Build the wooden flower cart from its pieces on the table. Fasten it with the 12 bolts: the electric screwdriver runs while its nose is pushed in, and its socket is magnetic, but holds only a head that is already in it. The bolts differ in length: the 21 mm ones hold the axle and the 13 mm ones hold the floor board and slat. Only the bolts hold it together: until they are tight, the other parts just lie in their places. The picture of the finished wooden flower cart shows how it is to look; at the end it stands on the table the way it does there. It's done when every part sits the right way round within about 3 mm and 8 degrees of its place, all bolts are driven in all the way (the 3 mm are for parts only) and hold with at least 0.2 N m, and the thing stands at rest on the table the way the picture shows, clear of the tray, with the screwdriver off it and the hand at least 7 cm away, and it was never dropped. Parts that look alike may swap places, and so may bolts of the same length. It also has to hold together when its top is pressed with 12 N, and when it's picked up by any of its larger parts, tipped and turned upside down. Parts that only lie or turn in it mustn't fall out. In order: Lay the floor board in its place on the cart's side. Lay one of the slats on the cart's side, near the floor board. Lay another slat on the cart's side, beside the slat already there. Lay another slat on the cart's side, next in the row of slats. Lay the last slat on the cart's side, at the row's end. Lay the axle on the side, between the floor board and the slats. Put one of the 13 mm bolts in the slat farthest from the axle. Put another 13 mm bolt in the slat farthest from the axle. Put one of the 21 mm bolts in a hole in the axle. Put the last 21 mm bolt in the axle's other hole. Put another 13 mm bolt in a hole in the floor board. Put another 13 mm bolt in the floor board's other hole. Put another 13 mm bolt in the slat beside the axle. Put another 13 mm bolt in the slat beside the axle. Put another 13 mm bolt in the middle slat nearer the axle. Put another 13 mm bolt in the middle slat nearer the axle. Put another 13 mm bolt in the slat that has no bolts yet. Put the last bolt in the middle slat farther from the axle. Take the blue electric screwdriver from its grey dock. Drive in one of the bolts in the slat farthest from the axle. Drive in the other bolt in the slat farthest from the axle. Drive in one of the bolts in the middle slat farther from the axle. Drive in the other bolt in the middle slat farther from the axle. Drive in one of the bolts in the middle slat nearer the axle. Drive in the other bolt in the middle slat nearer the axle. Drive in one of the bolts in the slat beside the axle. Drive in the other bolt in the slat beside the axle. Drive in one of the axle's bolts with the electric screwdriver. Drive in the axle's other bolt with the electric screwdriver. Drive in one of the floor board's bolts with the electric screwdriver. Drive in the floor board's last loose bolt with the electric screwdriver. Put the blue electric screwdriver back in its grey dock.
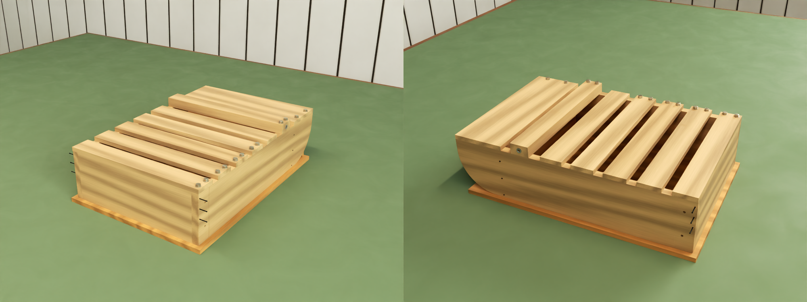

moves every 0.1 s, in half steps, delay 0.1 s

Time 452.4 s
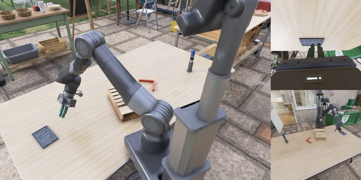C537 R384702442462575447581500441010e449582437

R455542454479512518500
R469538466484510515500
R482532473486506511500
R491522484492504506500
R496516495497502502500
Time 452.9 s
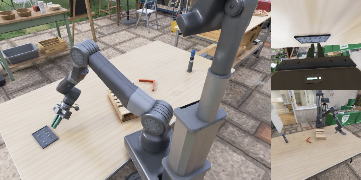C537 R376711433450562440577500436010e443591439

R500508497
hold
hold
hold
R503498500
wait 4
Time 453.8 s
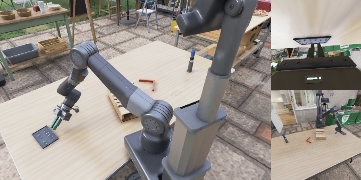C537 R375712433450562440577500436010e442594440

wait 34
R499500496
R493506490
R487514482
R484516479
R485516476
R487514480
